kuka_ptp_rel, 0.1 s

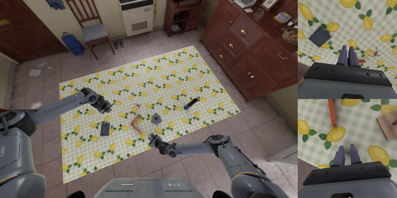R joints 28 26 -118 84 22 -33 -127, 220 -15 18, 36 44 -82, 77 -64 -1, 21. L joints 65 51 -103 89 -57 -15 -10, 429 331 173, -1 0 -100, 71 -70 0, 9. Torso joints 717. Base. Head 0 69. Camera 216 0 984, 36 0 -93, 0 -100 0

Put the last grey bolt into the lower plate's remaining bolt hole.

R: GRIP(16.1)
L: GRIP(9.7)
